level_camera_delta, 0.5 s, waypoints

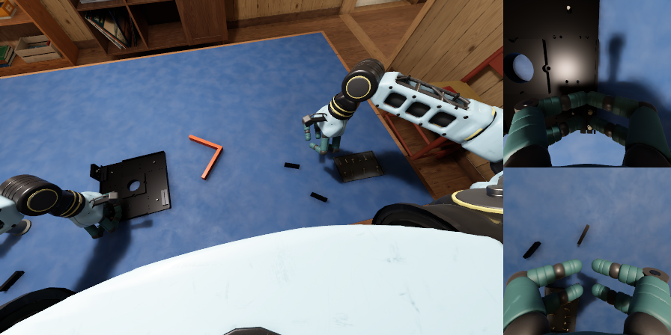R 185 494 322, -20 98 -7, -31 0 95, 10, tips 19 -13 109, 19 13 109, -19 13 109, -19 -13 109. L -399 579 124, 12 99 3, 28 -1 -96, 0, tips 19 6 109, 19 -6 109, -19 -12 110, -19 11 110. Base. Camera 1360, 0 90 44, 100 0 0

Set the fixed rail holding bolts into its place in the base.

R500500500500500500501t500500500i500500500m500501500r500501500 L499508499500500500501t500498498i500503498m500506496r500495497
